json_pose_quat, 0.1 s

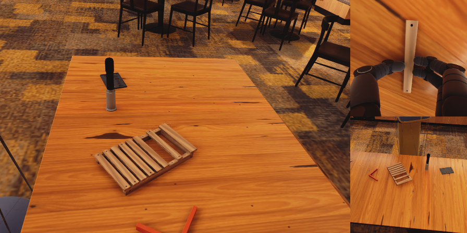R 257 -925 5, 1 0 -100, -99 -16 -1, 17, tips 0 -19 157, 15 20 159, -15 20 159. Base. Camera 274 -962 708, 46 67 -58, 86 -50 10
{"arm": {"position": [0.257, -0.925, 0.005], "rotation": [0.002, -0.760, 0.649, -0.001], "gripper": 0.017, "thumb": [0.000, -0.019, 0.157], "index": [0.015, 0.020, 0.159], "middle": [-0.015, 0.020, 0.159]}, "base": [0.000, 0.000, 0.000]}

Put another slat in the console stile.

{"arm": {"gripper": 0.001, "thumb": [0.000, -0.014, 0.155], "index": [0.015, 0.015, 0.158], "middle": [-0.015, 0.016, 0.158]}}
